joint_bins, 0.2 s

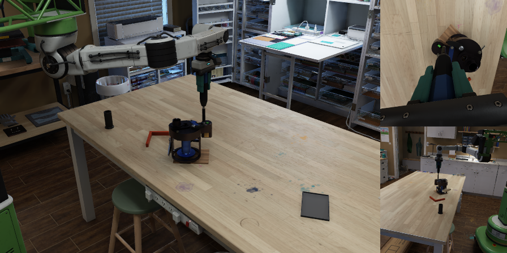R joints 78 97 -94 81 -82 88 102, 769 -315 324, 0 0 -100, -99 17 0, 32. Torso joints 474. Base. Camera -538 -1094 896, 75 49 -44, 54 -84 -2

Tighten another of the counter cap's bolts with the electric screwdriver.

120 130 129 125 130 129 133 0 128 128 128 128
